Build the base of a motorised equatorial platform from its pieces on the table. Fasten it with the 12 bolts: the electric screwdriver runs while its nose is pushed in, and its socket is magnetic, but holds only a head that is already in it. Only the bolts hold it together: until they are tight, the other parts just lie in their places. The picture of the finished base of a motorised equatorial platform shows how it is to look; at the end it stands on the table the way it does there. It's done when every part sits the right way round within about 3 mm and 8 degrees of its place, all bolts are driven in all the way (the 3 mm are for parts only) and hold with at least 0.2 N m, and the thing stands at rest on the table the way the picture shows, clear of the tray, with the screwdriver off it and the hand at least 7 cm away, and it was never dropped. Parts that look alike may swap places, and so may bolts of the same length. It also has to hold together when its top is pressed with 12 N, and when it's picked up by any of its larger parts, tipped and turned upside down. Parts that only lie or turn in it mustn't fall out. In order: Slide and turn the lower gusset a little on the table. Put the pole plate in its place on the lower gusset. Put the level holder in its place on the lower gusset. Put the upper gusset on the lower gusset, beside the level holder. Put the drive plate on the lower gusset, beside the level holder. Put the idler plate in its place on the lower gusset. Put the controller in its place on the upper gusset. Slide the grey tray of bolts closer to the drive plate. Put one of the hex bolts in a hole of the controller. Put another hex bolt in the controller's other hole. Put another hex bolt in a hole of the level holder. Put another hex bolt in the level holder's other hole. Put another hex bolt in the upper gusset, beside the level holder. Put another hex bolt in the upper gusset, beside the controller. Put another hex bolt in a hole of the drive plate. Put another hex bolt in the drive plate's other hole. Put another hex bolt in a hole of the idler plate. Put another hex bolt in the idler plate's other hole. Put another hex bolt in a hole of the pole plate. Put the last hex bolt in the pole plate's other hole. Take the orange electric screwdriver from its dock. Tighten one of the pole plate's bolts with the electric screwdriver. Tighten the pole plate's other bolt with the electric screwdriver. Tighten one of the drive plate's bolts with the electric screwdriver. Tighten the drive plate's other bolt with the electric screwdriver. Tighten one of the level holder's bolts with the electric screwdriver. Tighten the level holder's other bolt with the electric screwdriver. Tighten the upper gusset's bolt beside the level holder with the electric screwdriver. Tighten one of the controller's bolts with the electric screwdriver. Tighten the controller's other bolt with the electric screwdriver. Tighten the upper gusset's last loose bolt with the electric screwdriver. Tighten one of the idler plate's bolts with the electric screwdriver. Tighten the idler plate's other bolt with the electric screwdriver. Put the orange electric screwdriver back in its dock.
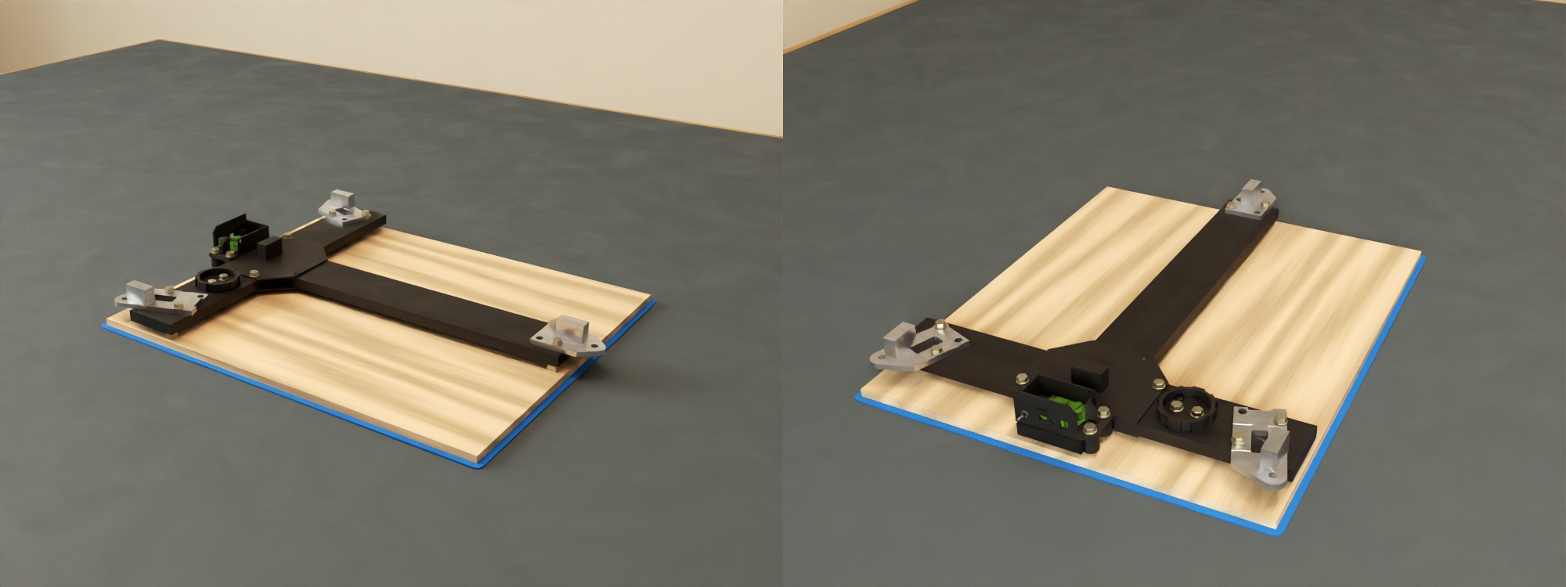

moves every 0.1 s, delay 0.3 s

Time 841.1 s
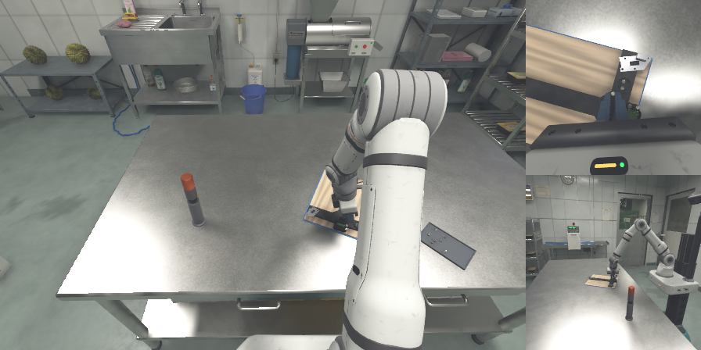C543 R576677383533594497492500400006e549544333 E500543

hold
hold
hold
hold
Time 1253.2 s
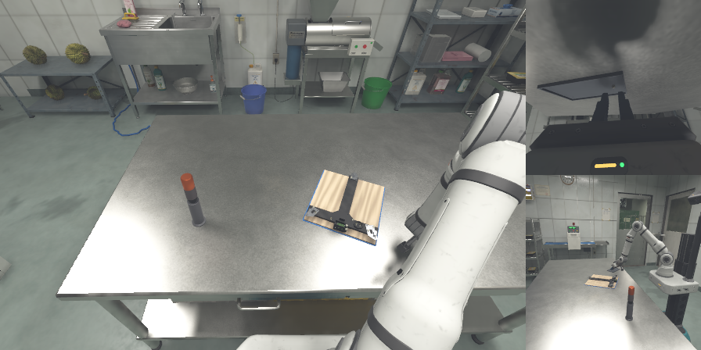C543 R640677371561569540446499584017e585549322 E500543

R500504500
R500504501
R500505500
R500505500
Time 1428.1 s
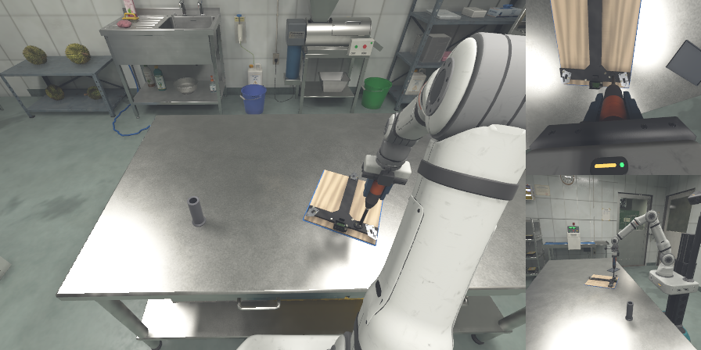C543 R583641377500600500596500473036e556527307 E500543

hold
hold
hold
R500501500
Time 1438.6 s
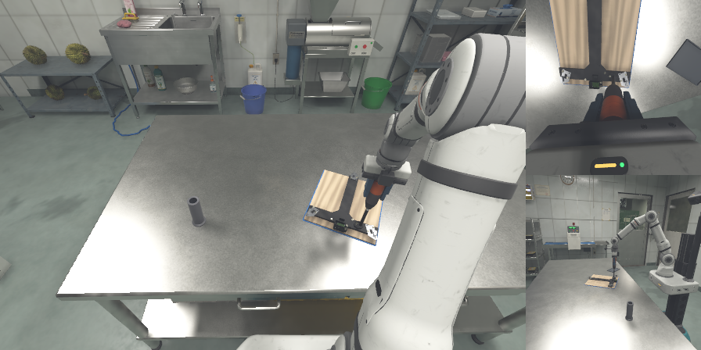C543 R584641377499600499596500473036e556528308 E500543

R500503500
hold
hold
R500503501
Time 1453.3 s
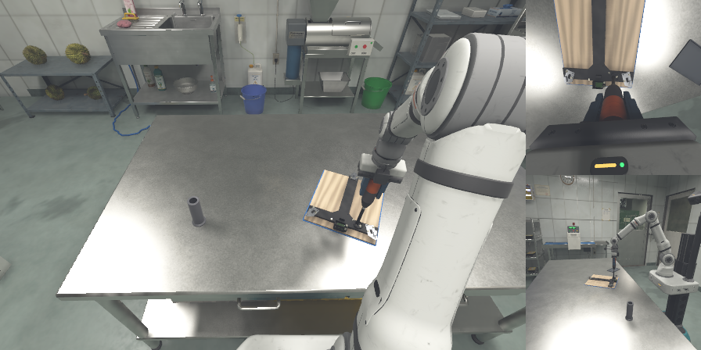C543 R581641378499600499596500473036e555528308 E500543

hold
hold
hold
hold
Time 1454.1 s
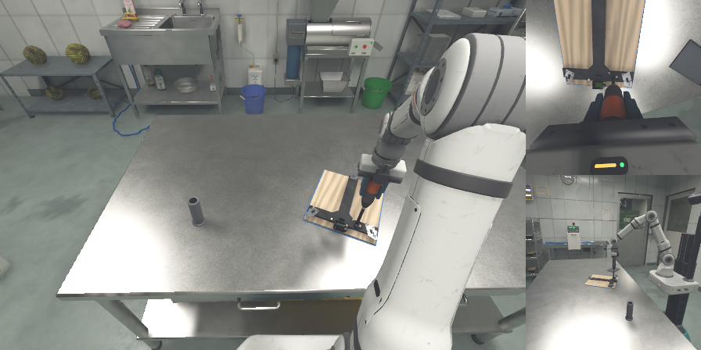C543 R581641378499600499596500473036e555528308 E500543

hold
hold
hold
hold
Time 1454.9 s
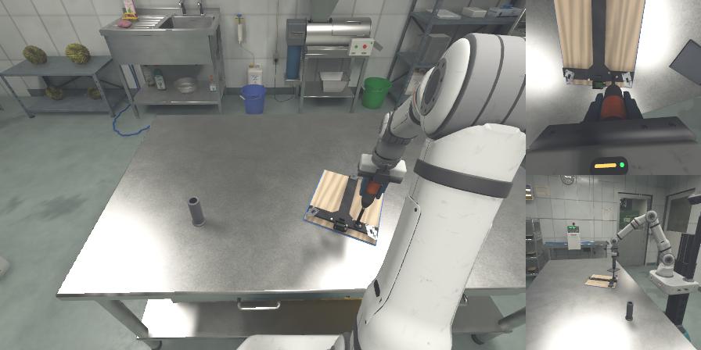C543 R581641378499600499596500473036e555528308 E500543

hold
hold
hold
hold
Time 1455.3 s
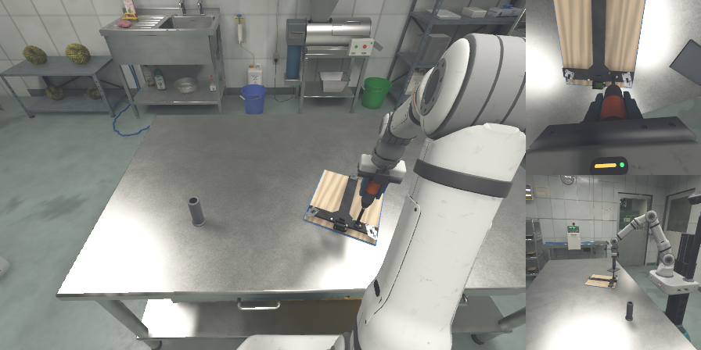C543 R581642378499600499596500473036e555528308 E500543

hold
R500503500
hold
hold
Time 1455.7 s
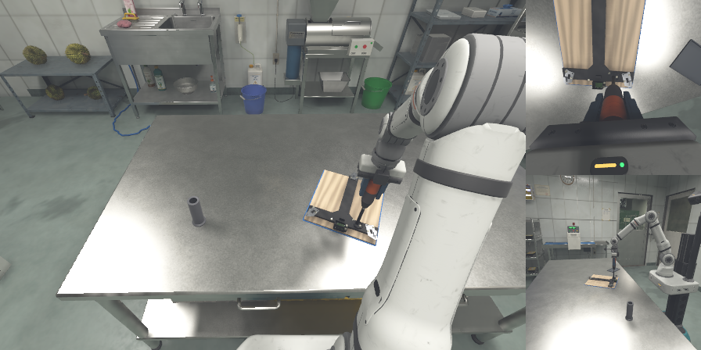C543 R581642378499600499596500473036e555528308 E500543

R500503500
hold
hold
R500503500
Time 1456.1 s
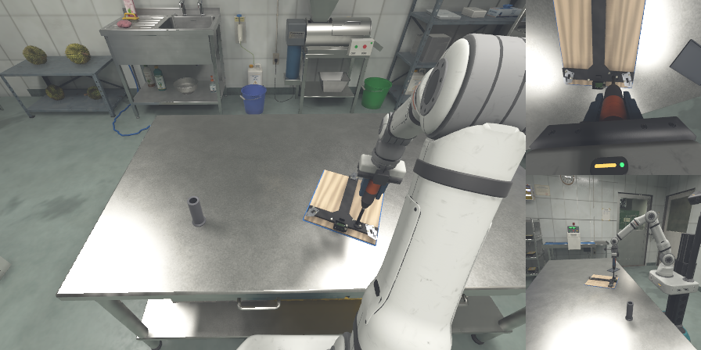C543 R581642378499600499596500473036e555528308 E500543

hold
hold
R500503500
hold
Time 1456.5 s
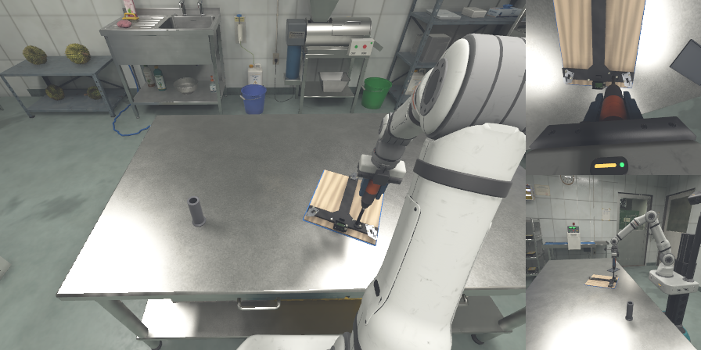C543 R581642378499600499596500473036e555528308 E500543

hold
R500503500
hold
hold
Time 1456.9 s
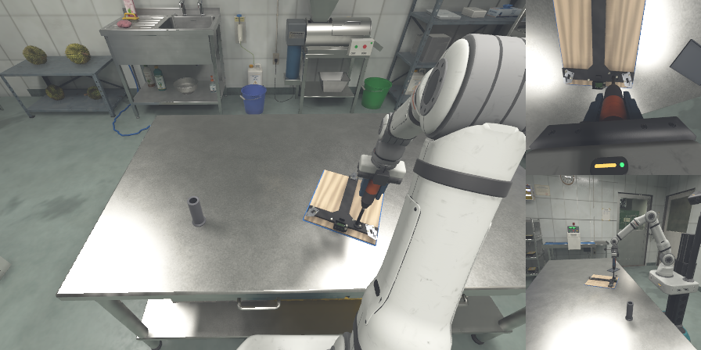C543 R581642378499600499596500473036e555528308 E500543

R500503500
hold
hold
R500503500
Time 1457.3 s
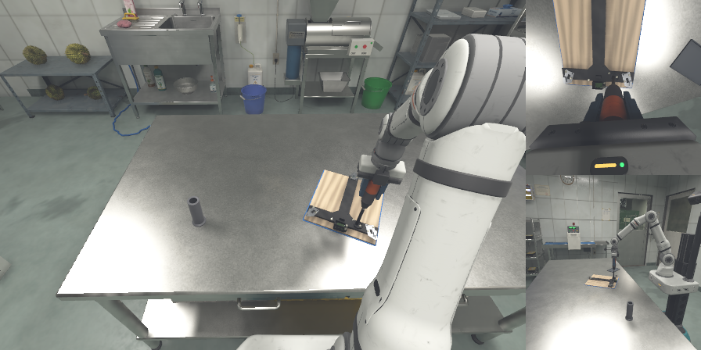C543 R581642378499600499596500473036e555528308 E500543

hold
hold
R500503500
hold
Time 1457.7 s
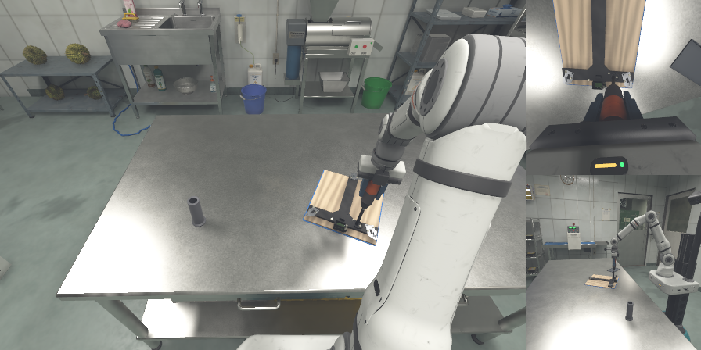C543 R581642378499600499596500473036e555528309 E500543

hold
hold
hold
R500503500
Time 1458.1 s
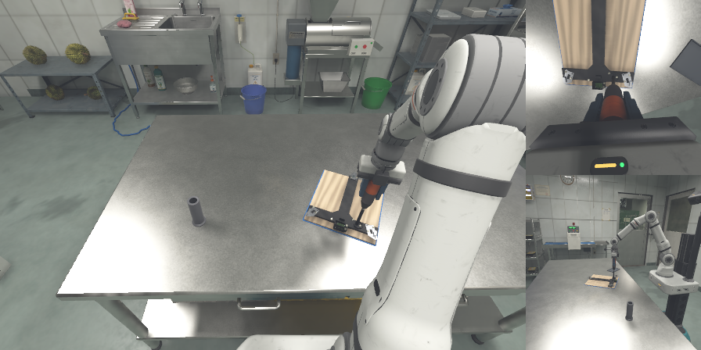C543 R581642378499600499596500473036e555528309 E500543

hold
hold
R500503500
hold
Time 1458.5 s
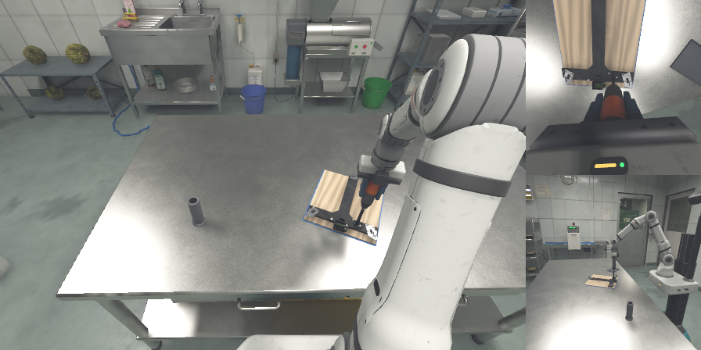C543 R581642378499600499596500474036e555528309 E500543

hold
hold
hold
hold
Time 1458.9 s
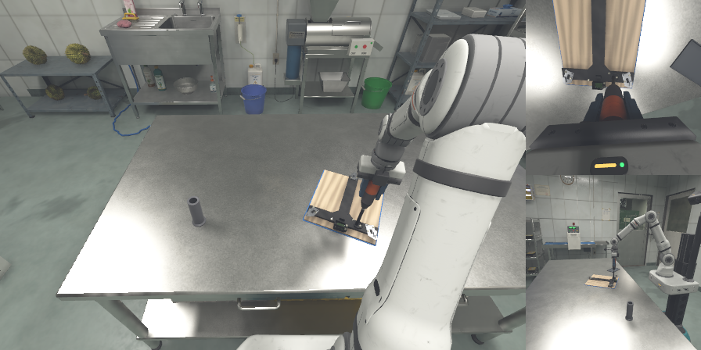C543 R581643378500600499596500473036e555528309 E500543

hold
hold
hold
hold
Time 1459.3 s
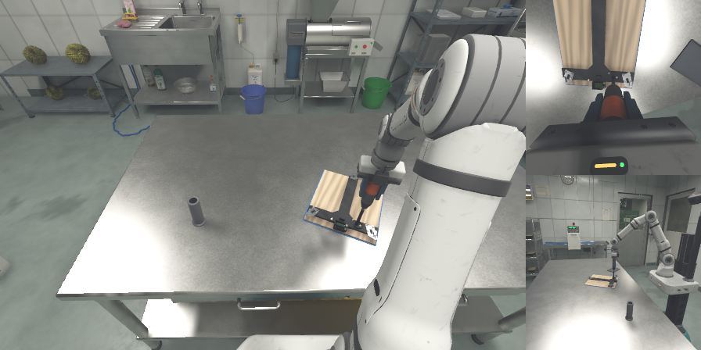C543 R581643378500600499596500473036e555528309 E500543

hold
hold
hold
hold
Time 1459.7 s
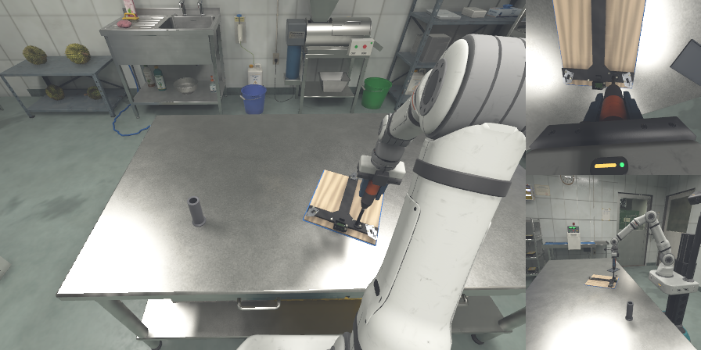C543 R581643378500600499596500473036e555528309 E500543

hold
hold
R500501500
R500498500
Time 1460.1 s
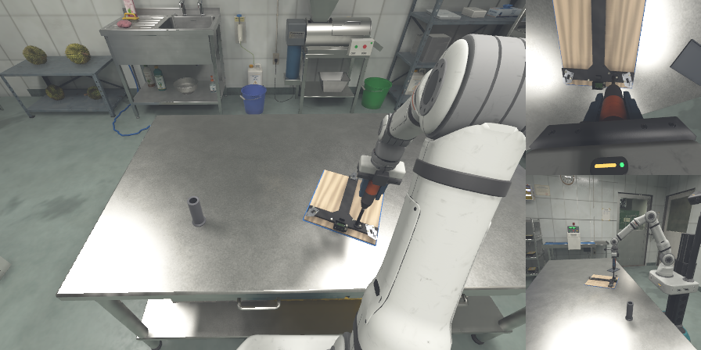C543 R581643378500600499596500473036e555528309 E500543

R500493500
R500489500
R500483501
R499483504
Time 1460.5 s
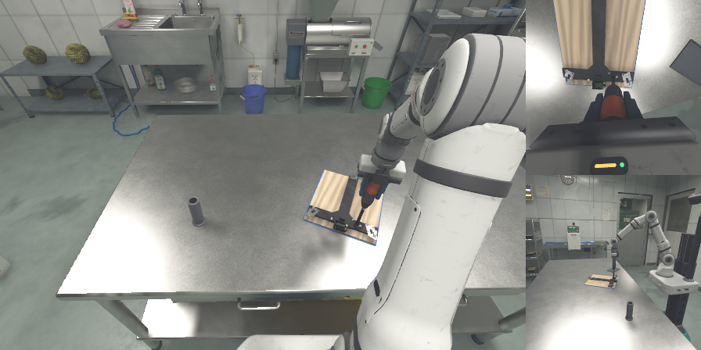C543 R581642378500600499596500473036e555528308 E500543

R497487509
R495491513
R495495513
R497498510
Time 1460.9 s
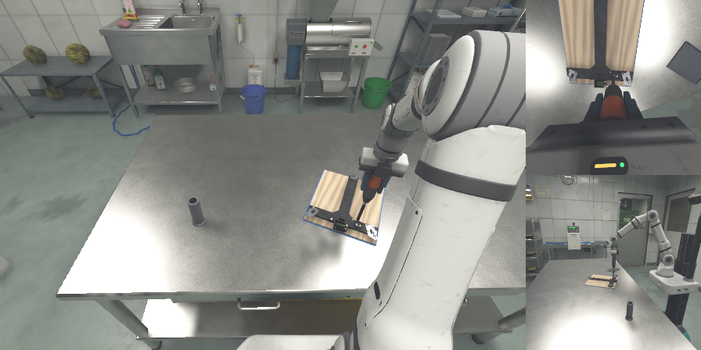C543 R580636380499600499596500473036e554527306 E500543

R498499505
hold
hold
hold
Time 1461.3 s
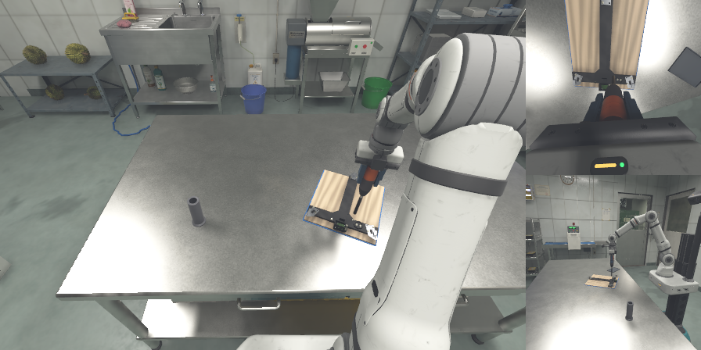C543 R579634384499600499596500473036e553528309 E500543

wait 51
R500500499
R500502498
R501504497
R501508496
R500509496
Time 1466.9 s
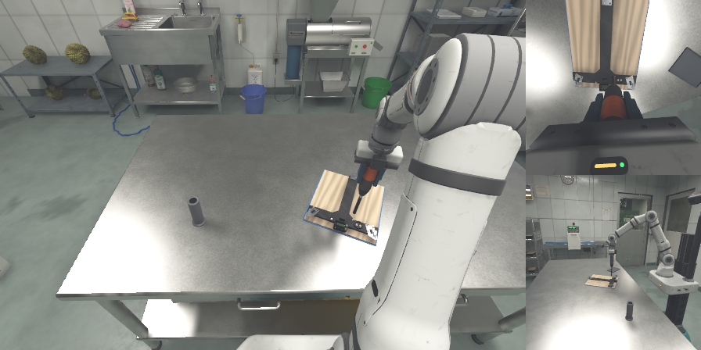C543 R579635384499600499596500473036e553528309 E500543

R500507497
R500505499
R500504499
R500503499
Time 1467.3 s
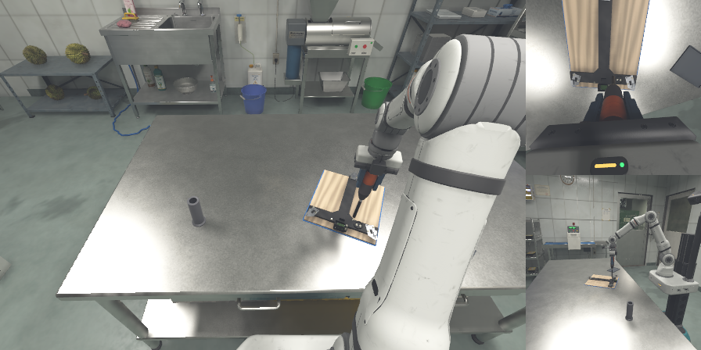C543 R579638383499600499596500473036e554528309 E500543

hold
R500500500
R499500501
R498500501
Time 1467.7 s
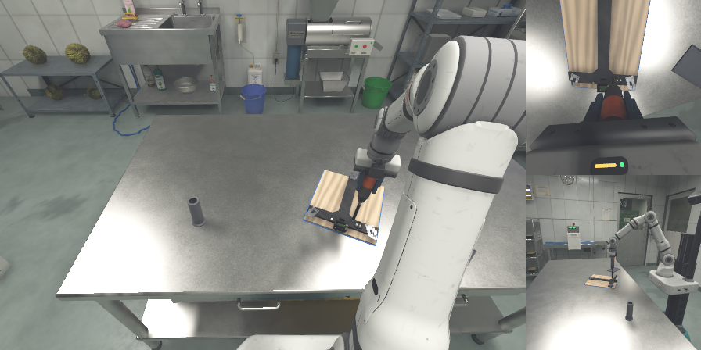C543 R579640383499600499596500473036e554529310 E500543

R498500501
R498500501
hold
R499501501
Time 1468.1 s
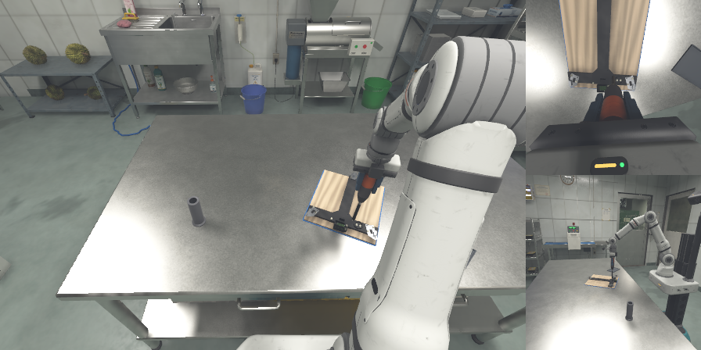C543 R579640383500600498596499473036e554529311 E500543

R499501501
hold
R500500500
hold
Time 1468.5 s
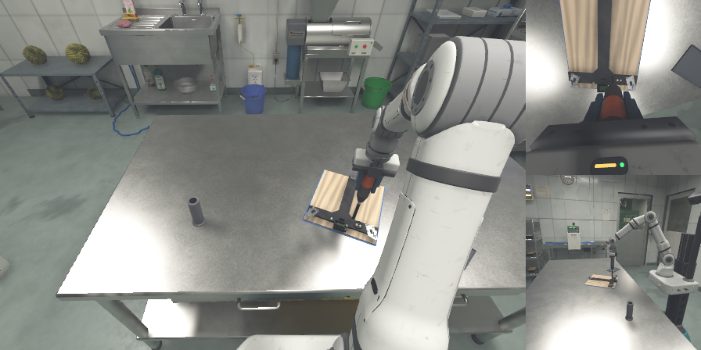C543 R578641383500600498596500473036e554529311 E500543

R500501500
R500502500
hold
R500502500
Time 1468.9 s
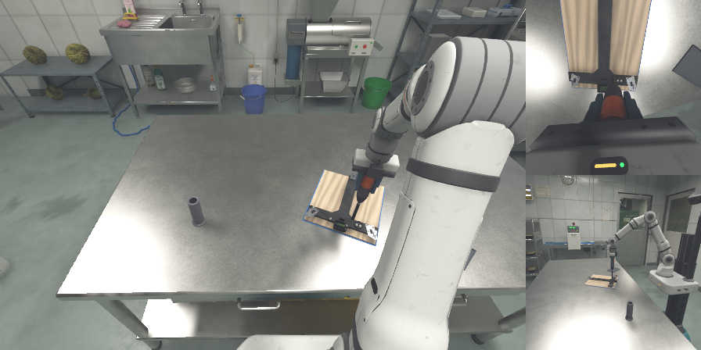C543 R578641383500600498596500473036e554529311 E500543

R500502500
R500503500
hold
hold
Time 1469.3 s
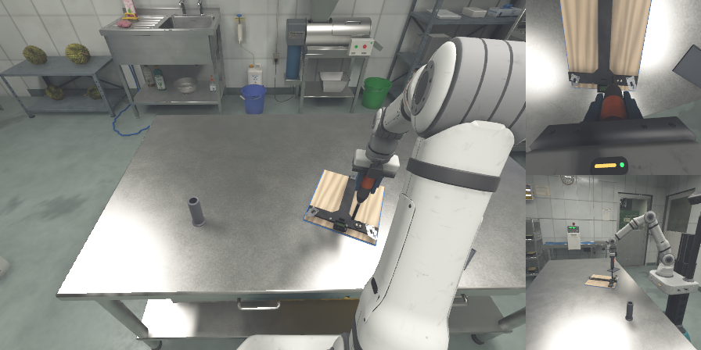C543 R578641383500600498596500473036e554529311 E500543

hold
R500503500
hold
hold
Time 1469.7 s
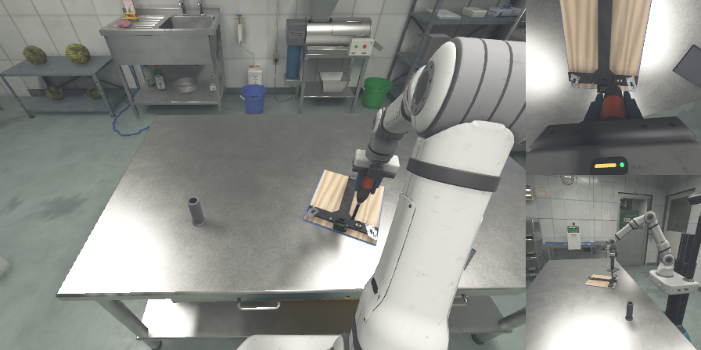C543 R578641383500600498596500473036e554529311 E500543

R500502500
hold
hold
hold
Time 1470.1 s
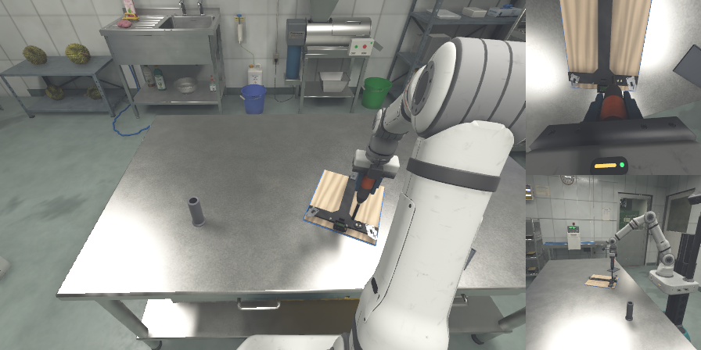C543 R578642383499600498596500473036e554529311 E500543

hold
hold
hold
hold
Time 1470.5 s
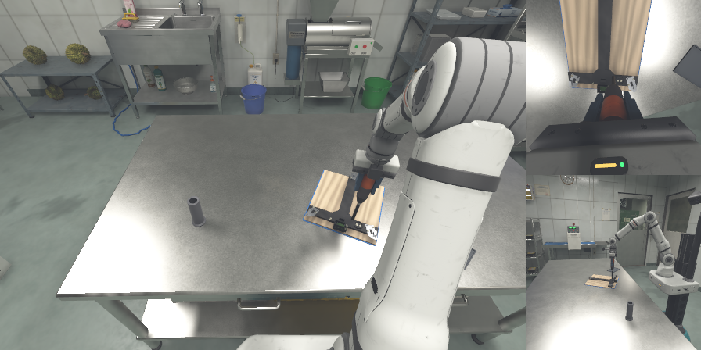C543 R578642383499600499596500473036e554529311 E500543

hold
R500503500
hold
R500503500
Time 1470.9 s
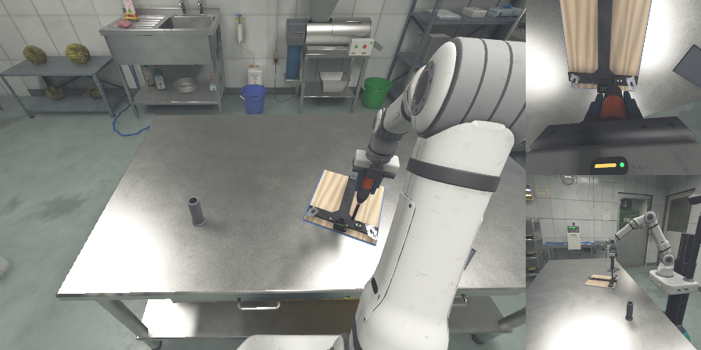C543 R578642383499600499596500473036e554529311 E500543

hold
R500503500
hold
hold
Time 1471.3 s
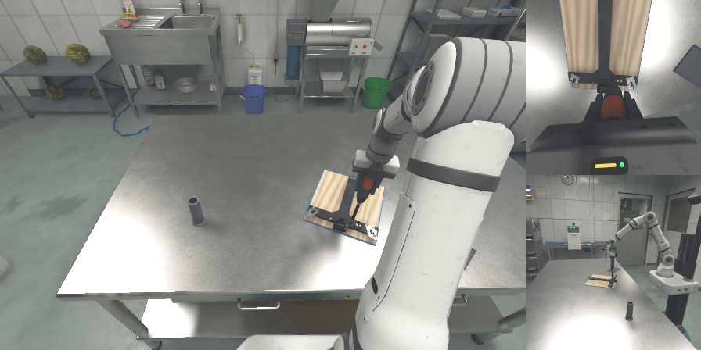C543 R579642383499600499596500473036e554529311 E500543

R500503500
hold
hold
hold
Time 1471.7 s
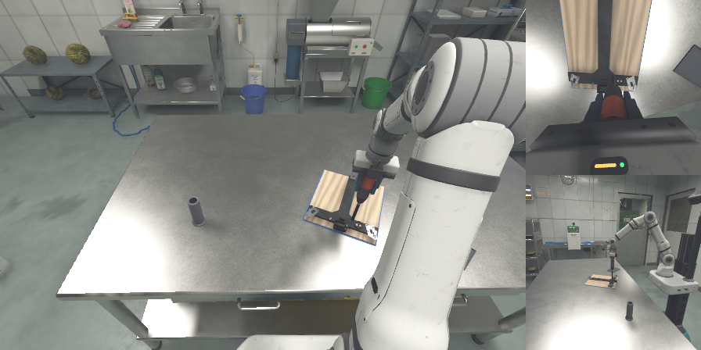C543 R579642383499600499596500473036e554529311 E500543

hold
R500503500
hold
R500503500
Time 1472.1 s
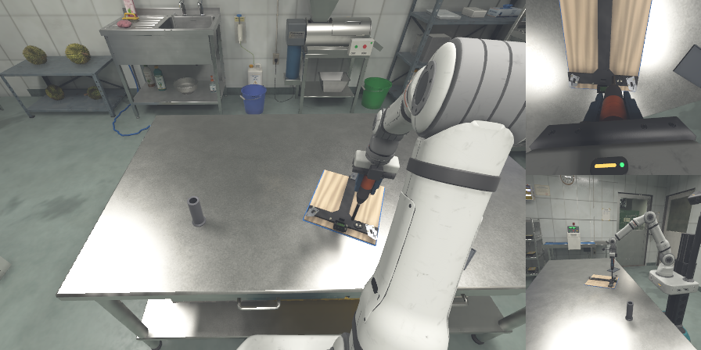C543 R579642383499600499596500473036e554529311 E500543

hold
R500503500
hold
hold
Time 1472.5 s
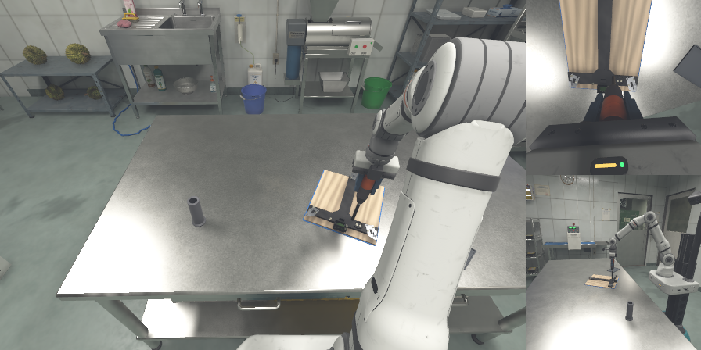C543 R579642383499600499596500473036e554529311 E500543

hold
hold
hold
hold
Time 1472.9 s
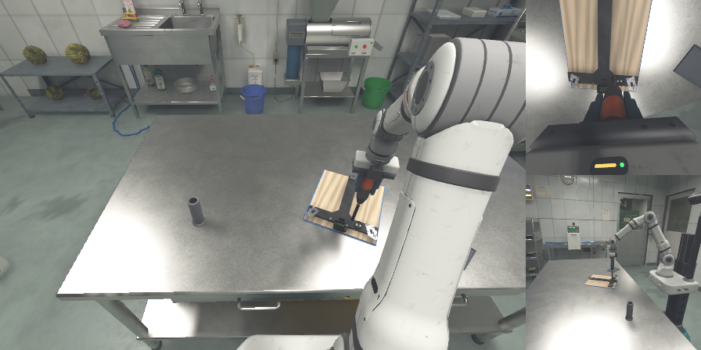C543 R579642383499600499596500473036e555529311 E500543

hold
R500503500
hold
hold
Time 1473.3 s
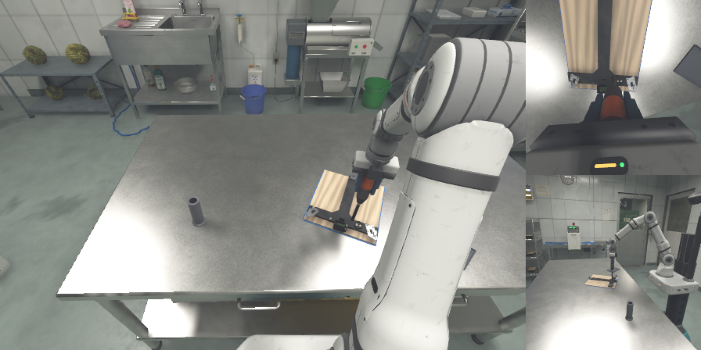C543 R579642383499600499596500473036e555529311 E500543

hold
hold
hold
hold
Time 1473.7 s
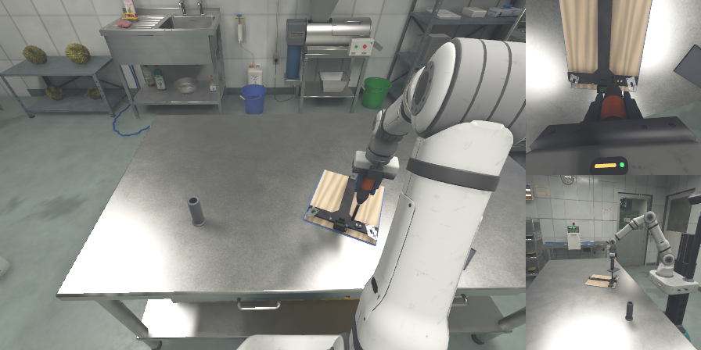C543 R579642383499600499596500473036e555529312 E500543

R500503500
hold
hold
hold
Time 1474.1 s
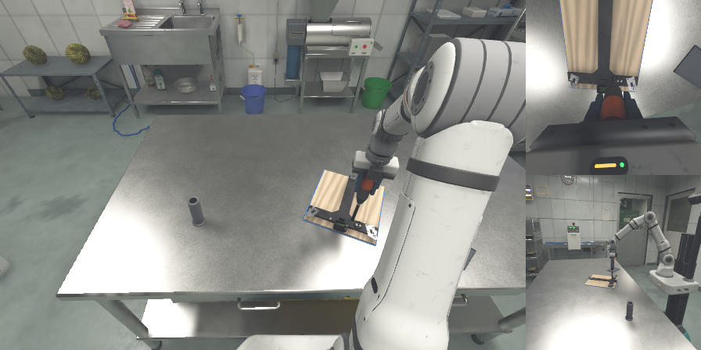C543 R579642383499600499596500473036e555529312 E500543

hold
R500503500
hold
hold
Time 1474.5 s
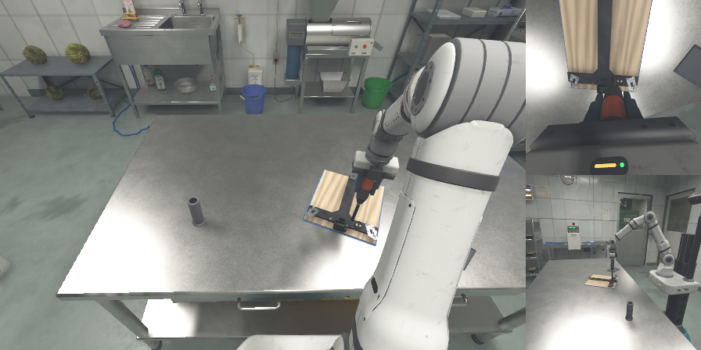C543 R579643383499600499596500473036e555529312 E500543

hold
hold
hold
R500503500
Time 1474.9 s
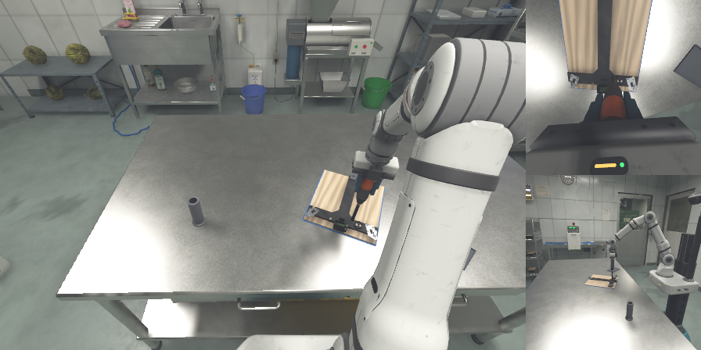C543 R579643383499600499596500473036e555529312 E500543

hold
hold
hold
hold
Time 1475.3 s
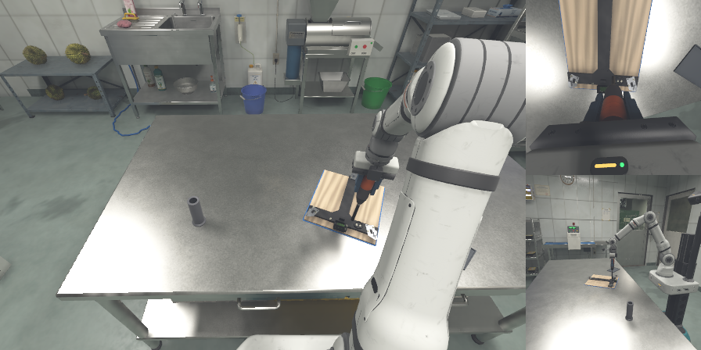C543 R579643383499600499596500473036e555529312 E500543

hold
hold
hold
hold
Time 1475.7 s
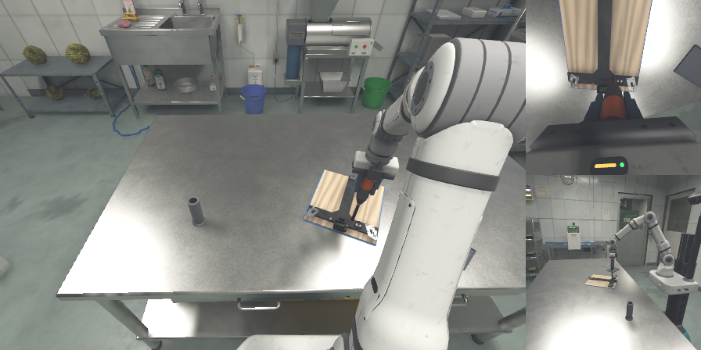C543 R579643383499600499596500473036e555529312 E500543

hold
hold
hold
hold
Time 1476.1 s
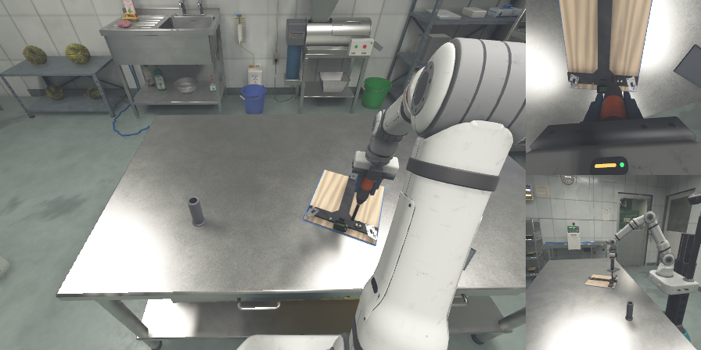C543 R579643383499600499596500473036e555529312 E500543

hold
hold
hold
hold
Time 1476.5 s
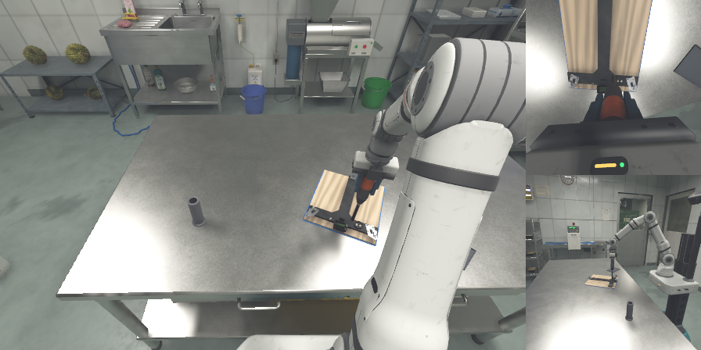C543 R579643383499600499596500473036e555529312 E500543

hold
hold
hold
hold
